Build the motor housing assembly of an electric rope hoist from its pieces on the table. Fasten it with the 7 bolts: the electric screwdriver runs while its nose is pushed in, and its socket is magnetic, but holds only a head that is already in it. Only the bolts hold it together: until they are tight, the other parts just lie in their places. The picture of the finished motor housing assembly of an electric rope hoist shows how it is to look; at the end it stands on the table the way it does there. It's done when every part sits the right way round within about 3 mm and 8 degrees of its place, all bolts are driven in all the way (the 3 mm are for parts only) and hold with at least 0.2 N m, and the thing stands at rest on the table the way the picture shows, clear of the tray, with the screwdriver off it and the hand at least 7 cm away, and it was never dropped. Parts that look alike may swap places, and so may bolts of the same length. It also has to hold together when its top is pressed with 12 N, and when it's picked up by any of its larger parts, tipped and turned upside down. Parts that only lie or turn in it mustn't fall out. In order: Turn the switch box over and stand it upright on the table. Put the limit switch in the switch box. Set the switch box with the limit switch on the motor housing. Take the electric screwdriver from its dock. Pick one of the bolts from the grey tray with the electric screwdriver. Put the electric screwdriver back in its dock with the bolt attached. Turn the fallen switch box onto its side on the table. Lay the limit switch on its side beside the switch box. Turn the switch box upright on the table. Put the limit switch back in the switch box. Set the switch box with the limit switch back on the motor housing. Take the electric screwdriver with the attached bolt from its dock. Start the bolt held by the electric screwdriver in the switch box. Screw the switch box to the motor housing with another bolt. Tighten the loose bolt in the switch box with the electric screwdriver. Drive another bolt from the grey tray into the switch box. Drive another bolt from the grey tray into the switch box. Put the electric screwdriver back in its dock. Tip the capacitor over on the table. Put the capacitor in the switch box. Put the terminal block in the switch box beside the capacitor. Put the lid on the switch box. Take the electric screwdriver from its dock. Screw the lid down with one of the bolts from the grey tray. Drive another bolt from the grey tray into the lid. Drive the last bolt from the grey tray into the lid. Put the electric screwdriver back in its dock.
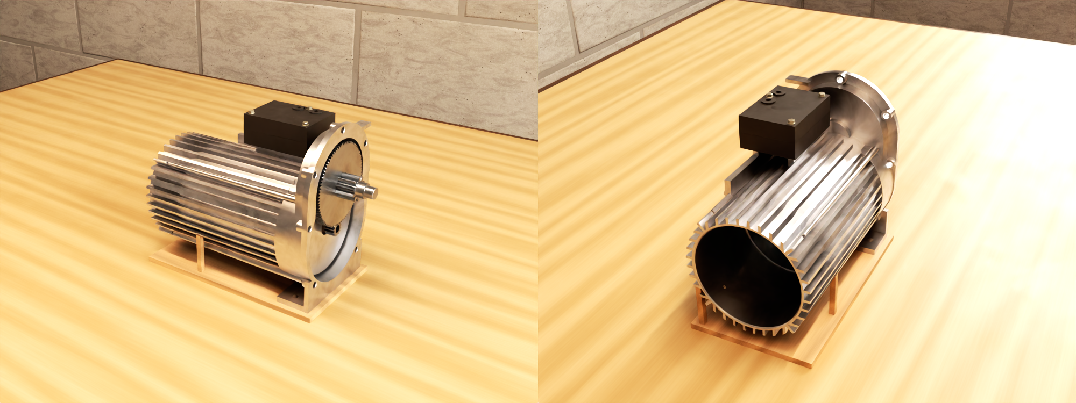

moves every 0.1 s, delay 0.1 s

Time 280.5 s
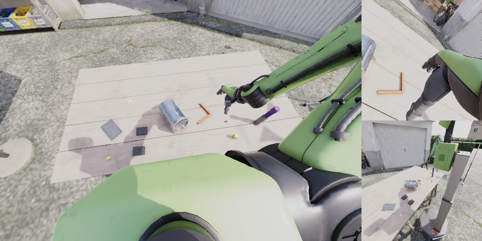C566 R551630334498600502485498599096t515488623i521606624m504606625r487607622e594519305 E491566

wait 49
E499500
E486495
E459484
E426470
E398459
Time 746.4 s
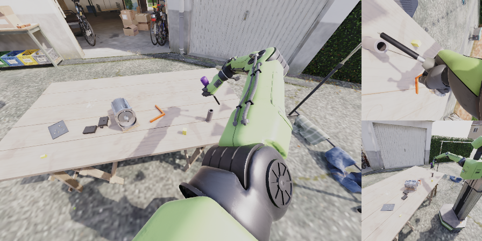C550 R539620411453569555454534418000t519561619i515566625m506542574r491534564e565546339 E452550

R513490501505505513500
R512492500505505513500
R510495499505505514500
R508497499505504514500
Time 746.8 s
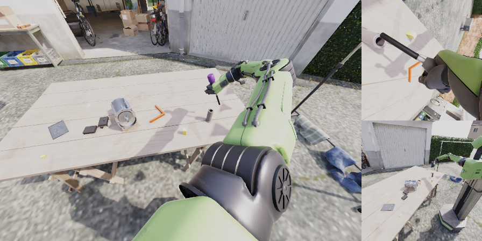C550 R544616412445554564442530424000t519561619i515566625m506542574r491534564e573552334 E452550

R506499499505504514500
R504500499505504514500
R501502497505504514500
R499504496505504514500
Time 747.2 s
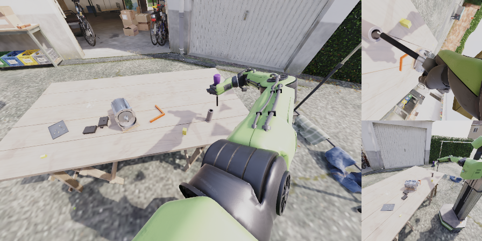C550 R546615412439536571431521430000t519561619i515566625m506542574r491534564e578562330 E452550

R497504497504503512500
R496503498502502510500
R497501499501501506500
hold
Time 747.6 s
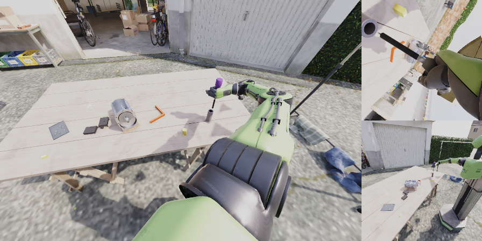C550 R545617411438520576425512435000t519561619i515566625m506542574r491534564e579573326 E452550

hold
hold
hold
hold
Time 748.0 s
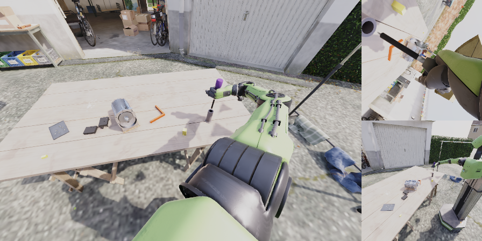C550 R545618411438518576425511435000t519561619i515566625m506542574r491534564e579574326 E452550

hold
hold
hold
hold
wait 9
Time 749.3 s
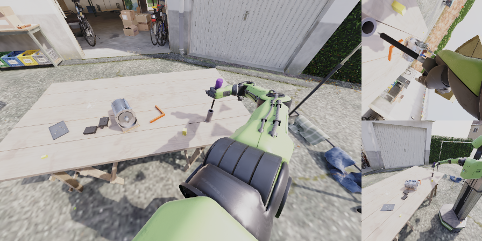C550 R545618411438518576425511435000t519561619i515566625m506542574r491534564e579574326 E452550

hold
hold
hold
hold
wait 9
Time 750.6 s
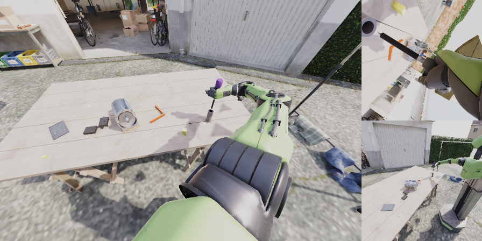C550 R545618411438518576425511435000t519561619i515566625m506542574r491534564e579574326 E452550

hold
hold
hold
hold
hold
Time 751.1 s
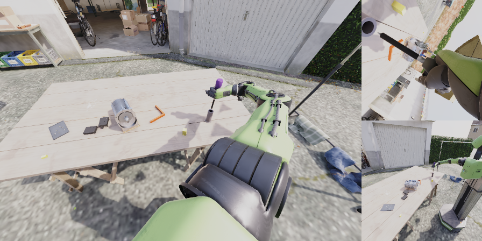C550 R545618411438518576425511435000t519561619i515566625m506542574r491534564e579574326 E452550

hold
hold
hold
hold
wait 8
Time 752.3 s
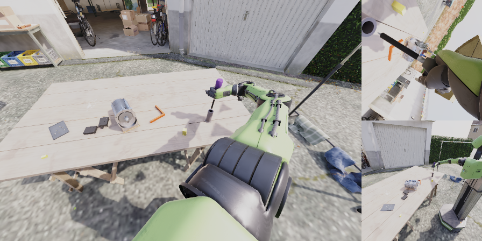C550 R545618411438518576425511435000t519561619i515566625m506542574r491534564e579574326 E452550

hold
hold
hold
hold
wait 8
